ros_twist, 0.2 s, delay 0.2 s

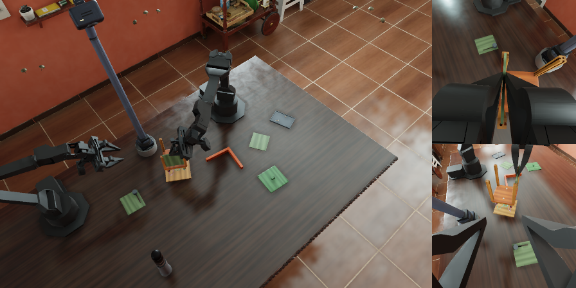R 142 -158 266, 19 74 -64, 97 -25 0, 50. L 240 20 207, -33 -56 -76, -87 50 1, 2. Camera 941 -272 1317, -46 34 -82, 63 77 -3

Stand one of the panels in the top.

right_twist: {linear: {x: 0.000, y: 0.000, z: 0.000}, angular: {x: 0.00, y: 0.00, z: 0.00}}
right_gripper: {position: 0.051}
left_twist: {linear: {x: 0.000, y: 0.000, z: -0.020}, angular: {x: 0.00, y: 0.00, z: 0.00}}
left_gripper: {position: 0.000}
